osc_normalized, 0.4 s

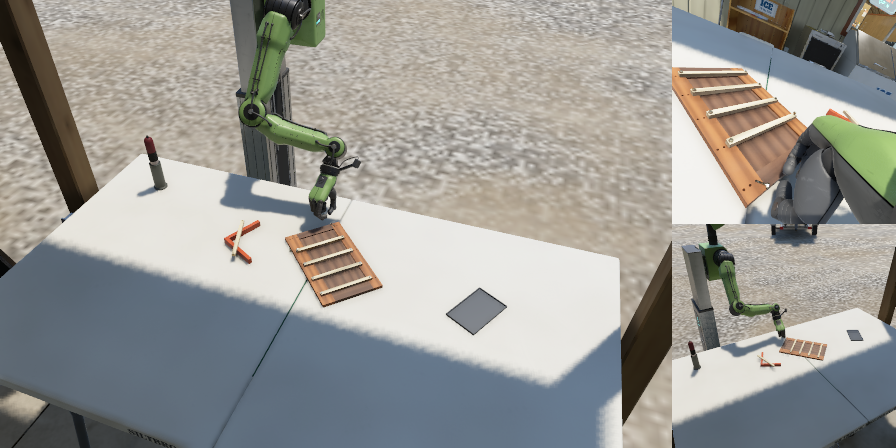R 332 -518 34, 17 -10 -98, -33 -94 4, 1, tips 17 35 106, 18 59 107, 7 43 74, -10 40 66. Base. Camera 821 -1827 1197, -25 72 -65, 95 33 -1

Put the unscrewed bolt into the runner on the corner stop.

[0.023, -0.013, -0.026, 0.016, 0.019, -0.231, 0.97, 0.000, 0.000, 0.000, 0.000, 0.000, 0.000, 0.000, 0.000, 0.000, 0.000, 0.000, 0.000, 0.000, 0.000, 0.000]
